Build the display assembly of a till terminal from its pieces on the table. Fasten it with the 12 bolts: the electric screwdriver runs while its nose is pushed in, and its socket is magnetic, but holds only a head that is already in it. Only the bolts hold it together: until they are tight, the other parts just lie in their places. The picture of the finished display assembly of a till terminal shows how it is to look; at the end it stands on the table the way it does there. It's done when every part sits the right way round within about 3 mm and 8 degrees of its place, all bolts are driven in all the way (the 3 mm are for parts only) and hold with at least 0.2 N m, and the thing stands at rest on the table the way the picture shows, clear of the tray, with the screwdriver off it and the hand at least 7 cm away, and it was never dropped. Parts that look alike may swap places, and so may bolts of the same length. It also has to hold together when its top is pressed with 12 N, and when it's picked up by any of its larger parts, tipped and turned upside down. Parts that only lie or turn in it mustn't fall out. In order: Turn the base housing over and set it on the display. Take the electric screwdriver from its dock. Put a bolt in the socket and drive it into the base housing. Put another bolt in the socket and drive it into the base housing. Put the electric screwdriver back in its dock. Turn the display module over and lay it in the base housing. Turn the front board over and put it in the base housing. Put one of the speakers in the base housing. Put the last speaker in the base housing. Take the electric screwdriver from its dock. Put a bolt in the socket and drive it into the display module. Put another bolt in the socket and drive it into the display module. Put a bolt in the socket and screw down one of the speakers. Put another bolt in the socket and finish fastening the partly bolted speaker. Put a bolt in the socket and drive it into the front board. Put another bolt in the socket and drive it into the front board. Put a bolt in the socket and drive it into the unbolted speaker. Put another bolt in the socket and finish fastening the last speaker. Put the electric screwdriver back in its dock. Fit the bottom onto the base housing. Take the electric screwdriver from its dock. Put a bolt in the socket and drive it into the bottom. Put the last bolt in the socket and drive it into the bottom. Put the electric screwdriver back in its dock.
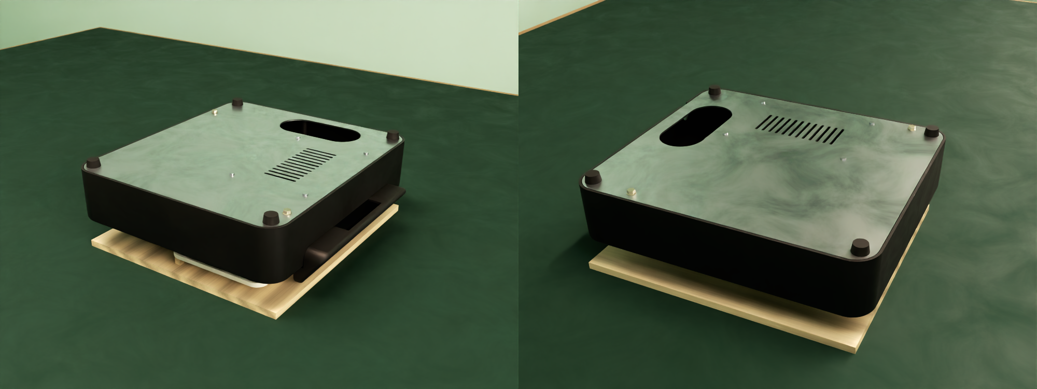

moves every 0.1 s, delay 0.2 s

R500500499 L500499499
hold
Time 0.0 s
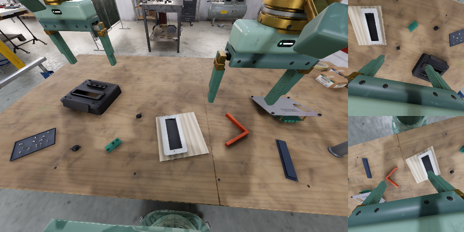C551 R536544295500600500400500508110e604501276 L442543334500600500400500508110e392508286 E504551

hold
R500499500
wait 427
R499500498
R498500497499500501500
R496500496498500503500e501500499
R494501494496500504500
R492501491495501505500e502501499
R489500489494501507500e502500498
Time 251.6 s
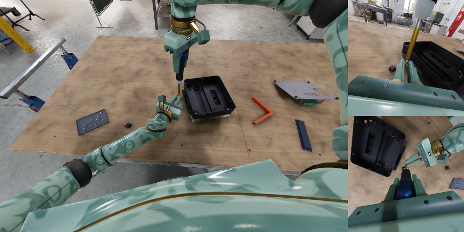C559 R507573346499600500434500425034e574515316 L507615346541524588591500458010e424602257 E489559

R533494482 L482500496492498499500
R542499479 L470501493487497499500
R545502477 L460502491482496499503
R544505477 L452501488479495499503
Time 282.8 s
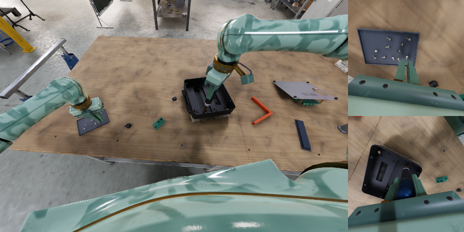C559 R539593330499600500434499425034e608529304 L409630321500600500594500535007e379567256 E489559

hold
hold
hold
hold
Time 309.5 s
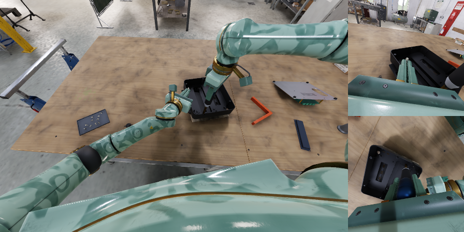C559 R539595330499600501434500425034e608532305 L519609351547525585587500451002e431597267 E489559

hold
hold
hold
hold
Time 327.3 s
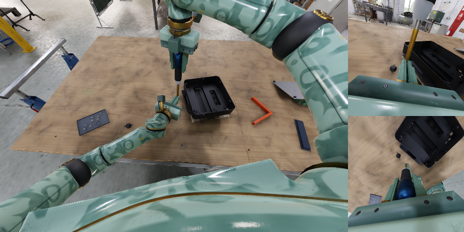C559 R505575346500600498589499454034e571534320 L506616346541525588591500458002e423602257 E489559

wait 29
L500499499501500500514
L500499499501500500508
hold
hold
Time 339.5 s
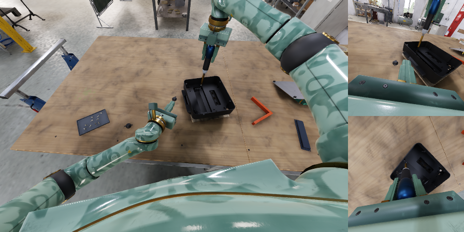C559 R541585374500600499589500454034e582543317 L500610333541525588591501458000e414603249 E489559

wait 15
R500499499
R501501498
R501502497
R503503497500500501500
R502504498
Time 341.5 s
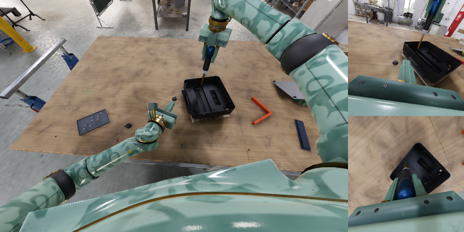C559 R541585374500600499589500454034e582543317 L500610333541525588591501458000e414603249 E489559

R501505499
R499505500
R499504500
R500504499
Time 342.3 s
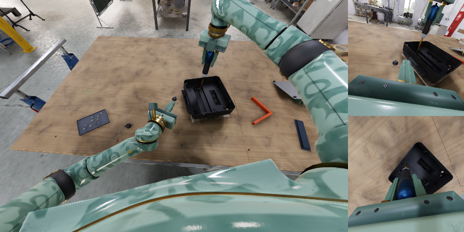C559 R541590374499600499589501454034e583546316 L500610333541525588591501458000e414603249 E489559

R500503499
R501503499
R500502499
R500498499
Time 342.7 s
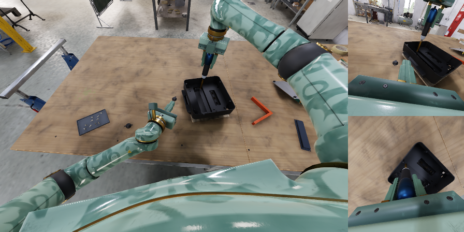C559 R542593374499600499589501454034e583548316 L500610333541525588591501458000e414603249 E489559

hold
hold
hold
hold
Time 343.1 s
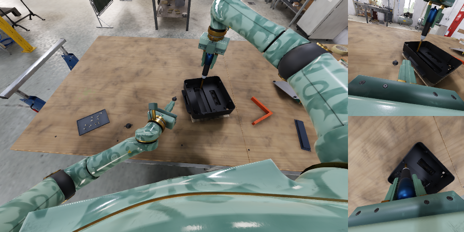C559 R542593374499600499589501454034e584548316 L500610333541525588591501458000e414603249 E489559

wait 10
R500500499
R500503499
R500505499
R500506499
hold
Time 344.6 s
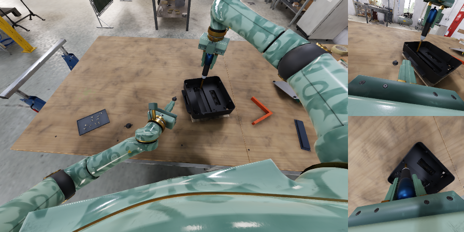C559 R542593374499600499589501454034e584548316 L500610333541524588591501458000e414603249 E489559

R500505499
R500505499
hold
R500505499
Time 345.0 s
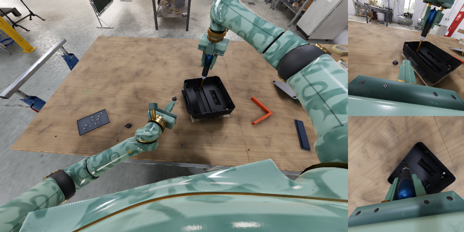C559 R542594374499600500589501454034e584548316 L500610333541524588591501458000e414603249 E489559

hold
R501506499
hold
hold
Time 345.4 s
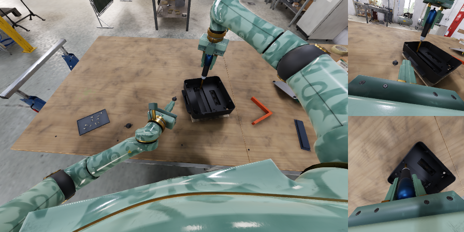C559 R541594374499600499589501454034e583549316 L500610333541524588591501458000e414603249 E489559

hold
hold
hold
hold
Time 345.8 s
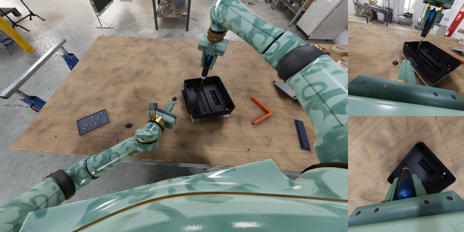C559 R541594374498600499589501455035e584549316 L500610333541524588591501458000e414603249 E489559

R500505499
hold
hold
hold
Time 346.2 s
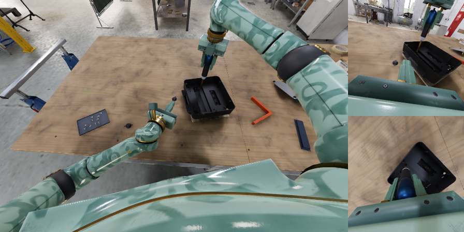C559 R541594374499600499589501454035e584549316 L500610333541524588591501458000e414603249 E489559

hold
R500505499
hold
R500506499
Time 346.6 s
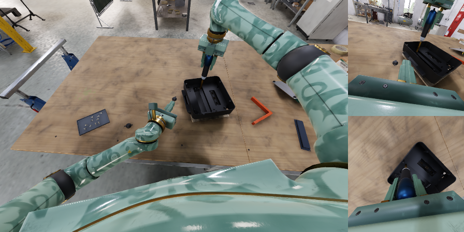C559 R541594374499600499589501454035e584549316 L500610333541524588591501458000e414603249 E489559

hold
hold
hold
hold
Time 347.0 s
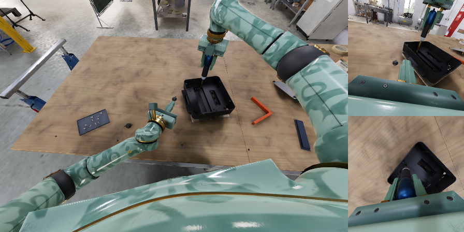C559 R541594374499600500589501454035e583549316 L500610333541524588591501458000e414603250 E489559

hold
hold
hold
hold
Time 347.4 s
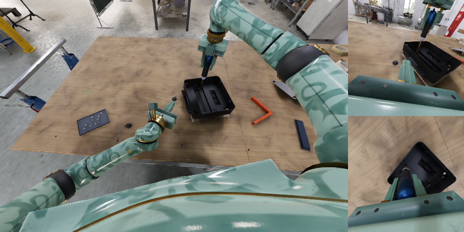C559 R541594374499600499589501454035e583549316 L500610333541524588591501458000e414603249 E489559

hold
R501506499
hold
hold
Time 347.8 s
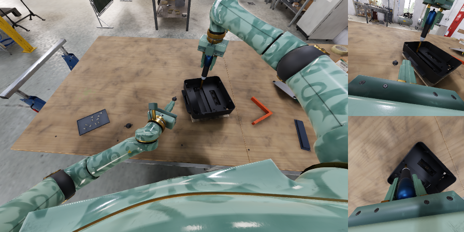C559 R541595374499600499589501454035e583549316 L500610333541524588591501458000e414603249 E489559

hold
hold
hold
hold
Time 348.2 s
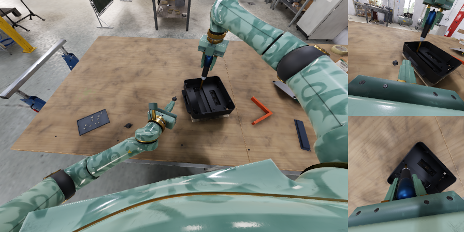C559 R542595374499600499589501454035e584549316 L500610333541524588591501458000e414603249 E489559

hold
hold
R500506499
hold
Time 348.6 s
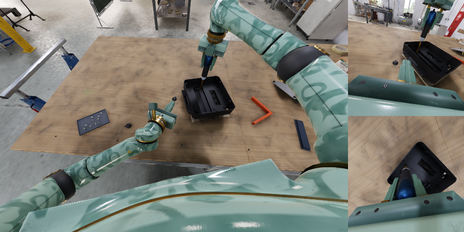C559 R542595374499600500589501454035e584549316 L500610333541524588591501458000e414603249 E489559

L502500502
L505499506500501500500
L511497512
L518495520500502500500
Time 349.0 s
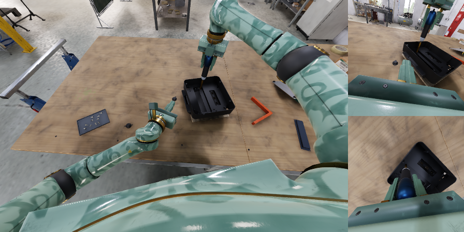C559 R541595374499600500589501454035e584549316 L500610333541524588591501458000e415603250 E489559

L524493527500503500500
L529493532499504500500
L529496533499504500500
L525501532500503500500
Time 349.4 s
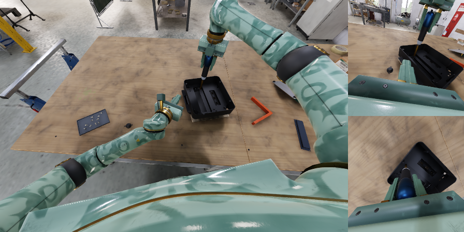C559 R541595374499600499589501454035e584549316 L509608343544524587589501455000e421601258 E489559

L519507525500502500500
L513512517
L507512509
L503509503
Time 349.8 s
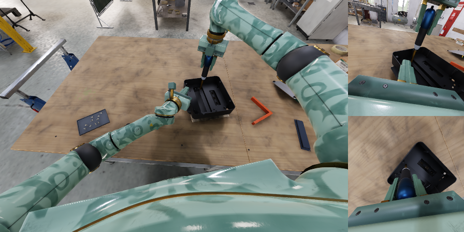C559 R541595374499600499589501454035e583549316 L519609355547525585587501451000e431596268 E489559

L500506500
L500503500
hold
hold
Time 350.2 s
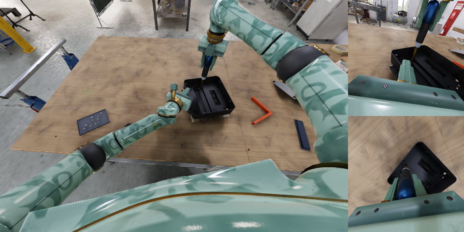C559 R541595374499600500589501454035e584549316 L520613356547525585587501451000e434596269 E489559

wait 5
L500503500
L500505500
L500506500
L500505500
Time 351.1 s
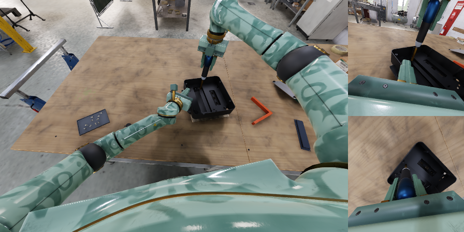C559 R541595374499600499589501454035e584549316 L520613356547525585587501451000e434597269 E489559

L500505500
L499505500499500501500
hold
L499504500
hold
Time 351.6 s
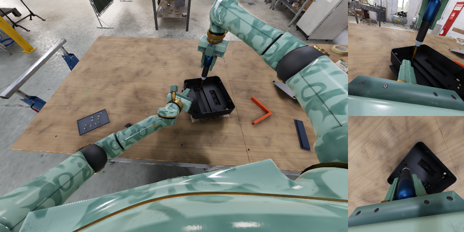C559 R541595374499600500589501454035e584549316 L520614356547524585587501451000e435597268 E489559

hold
hold
hold
Le497497504
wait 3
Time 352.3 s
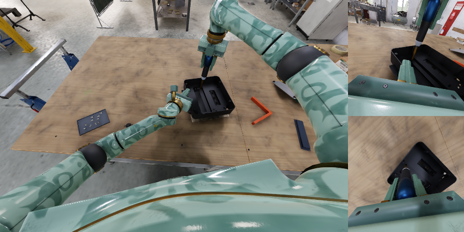C559 R541595374499600500589501454035e584549316 L520614356547524585587501451000e434596269 E489559

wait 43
R500505500
hold
R500503500
R501500499
R501496499
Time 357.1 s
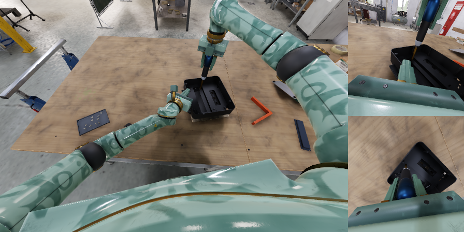C559 R541595374499600499589501454035e583549316 L520614356547524585587501451000e434596269 E489559

R500492499
R499483499
R500471499 L498503499
R503464499 L497498497
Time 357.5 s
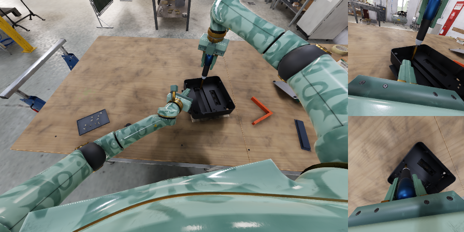C559 R541593374499600499589501454035e584548316 L520614356548524585587501451000e434596269 E489559

R508459500 L494490494
R516461497 L487482489497499500500
R526467493 L479479484494499500500
R537476489 L469481481491498501500
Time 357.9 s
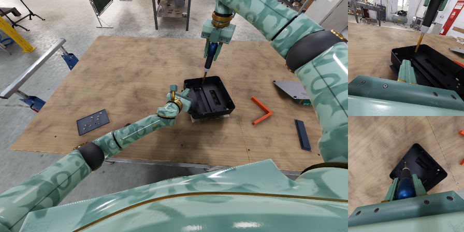C559 R543579373499600499589501454035e584540316 L519612355547525585587501451000e432596269 E489559

R545481487 L460485480487497501500
R549485485 L454489480484497501500
R552487484 L451492481483497501500
R552487485 L450493481483496502500
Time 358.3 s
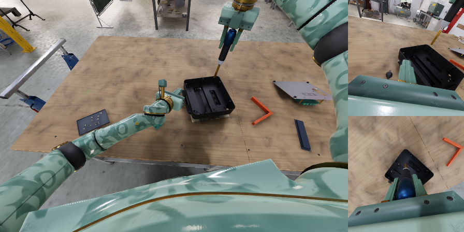C559 R557568370499600499589501454035e596534312 L506605347544536582589495454000e418592268 E489559

R550486488499500499500 L451493481482496502500
R550484489 L451492479482496502500
R550484489e522489480 L449491478482495502500
R550485488e521487478 L449490477482494502500
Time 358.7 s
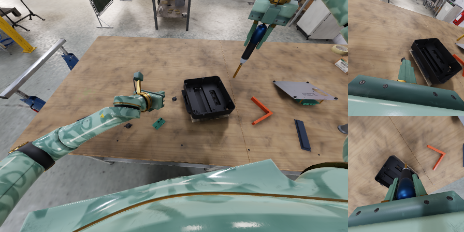C559 R579563364499600499589500454035e609532303 L486601339540556573591487461000e401584266 E489559

R550487487 L449489476483493503500e468469485
R550486486e516490480 L449489476483493503500
R550487486 L450492476483494503500e472470484
R550485487e511489484 L449490477483493504500
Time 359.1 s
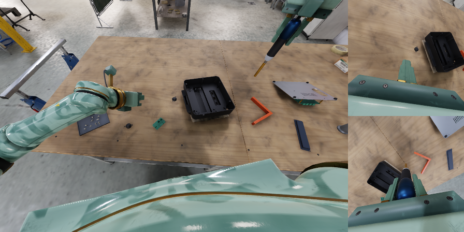C559 R600557359499600499589500454035e618528295 L464598330532573560594481473000e385572261 E489559

R548489488 L448494476482493504500e476474482
R542486490500500500500e505486489 L447490478483493504500
R534492491 L448494476483492505500e482478480
R522490496e500488496 L449488478485492506500
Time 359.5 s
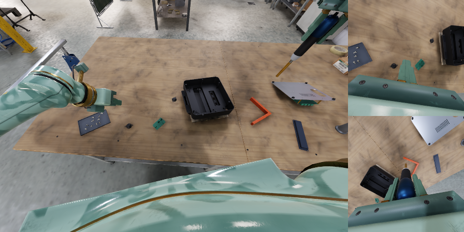C559 R621553354499600499589500454035e623526288 L443595321523587543597481487000e374559252 E489559

R511497498 L450491477484492506500e488481483
Re499494500 L449486479485491506500
R500499499 L448490479484491506500
L452487480486492506500
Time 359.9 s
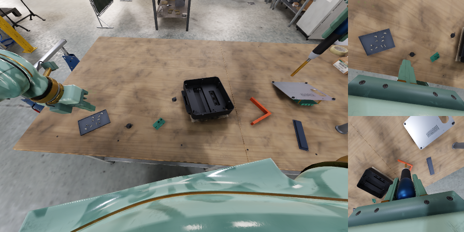C559 R631550352499600498589500454035e623523287 L422591311512596524599487501000e368549243 E489559

R500499499 L459490479487493505500
L468492483490494504500
L478495489493496503500
L488497494
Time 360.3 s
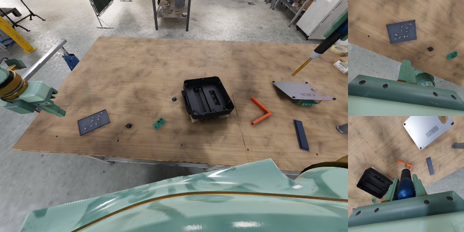C559 R631550352499600498589500454035e623522286 L402587302503600505599496514000e365542237 E489559

hold
hold
hold
hold
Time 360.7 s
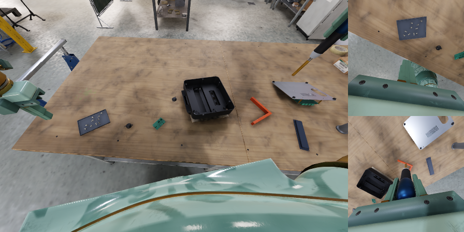C559 R631550352499600498589500454035e623522286 L396585299501600499598500518000e365541235 E489559

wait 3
B500499499
B499494496
B498485489
L502499499500500501500 B497476481
B496467474
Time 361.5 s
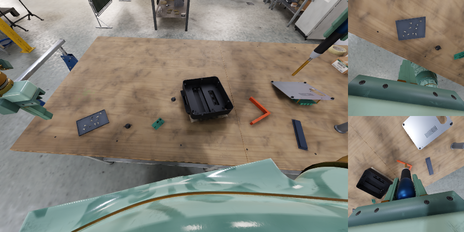C559 R631550352499600498589500454035e623522287 L396585299501600499598499518000e365541235 E489559

B494459469
B493454466
B493451463
B493449461
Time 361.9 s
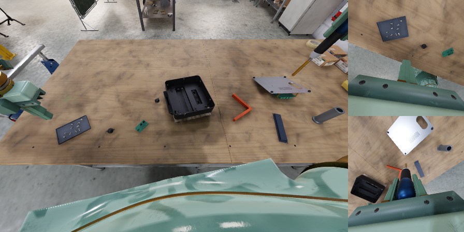C559 R631550352499600498589500454035e620522287 L396585299500600499598500518000e362541233 E489559

B493450462
B493453465
B494459469
B495466474
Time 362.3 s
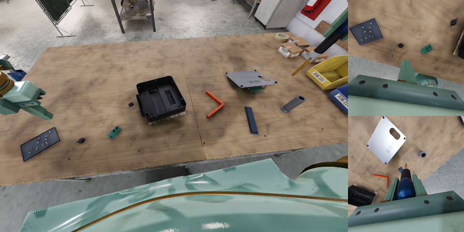C559 R631550352499600498589500454035e619522287 L396585299500600499598500518000e361541233 E489559

B497475481
B498484488
hold
hold
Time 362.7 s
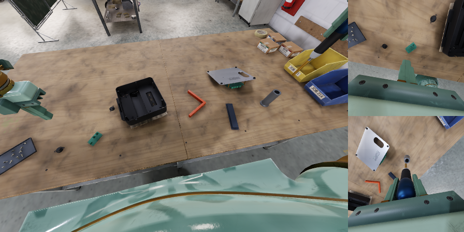C559 R631550352499600498589500454035e622522287 L396585299500600499598501518000e363541234 E489559

hold
hold
L501499500
hold
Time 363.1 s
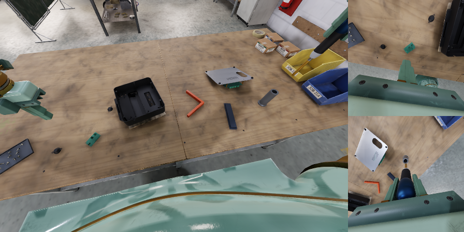C559 R631550352499600498589500454035e624522286 L396585299500600499598500518000e365541235 E489559

hold
hold
hold
hold
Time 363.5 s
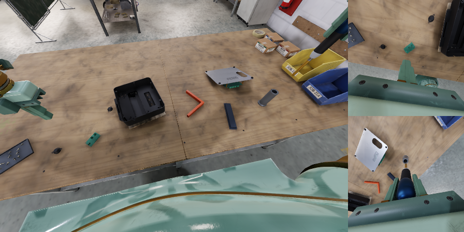C559 R631550352499600498589500454035e623522286 L396585299500600499598500518000e365541235 E489559

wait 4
R500502499 L500503500e500505501
R500508500e500513503 L500509500e500514502
R500513500e501520504 L500514500e499521502
R500512500 L500513500e499519502
L499506499
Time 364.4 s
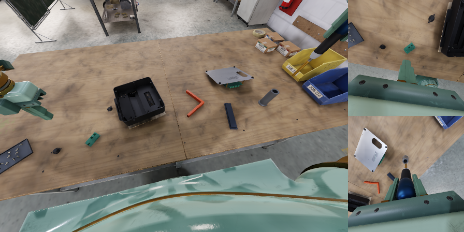C559 R632550352499600498589500454035e624523286 L396586299500600499598500518000e365542235 E489559

R499498498
hold
hold
hold
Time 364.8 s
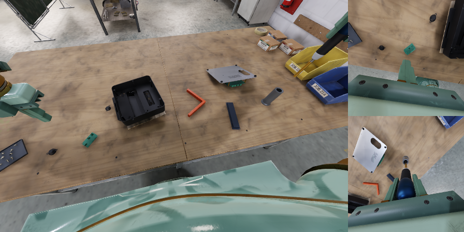C559 R632550350499600498589500454035e625524285 L396585297500600499598500518000e365543234 E489559

hold
L500499499
hold
hold
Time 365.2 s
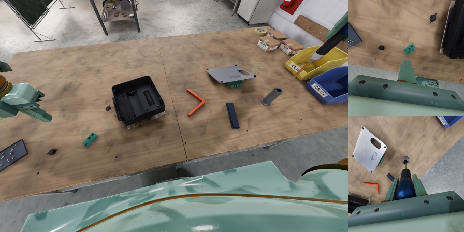C559 R632550350499600498589500454035e625524285 L396585297500600499598500518000e365543234 E489559

L500500499
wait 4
E494497
E473487
E441472
E407456
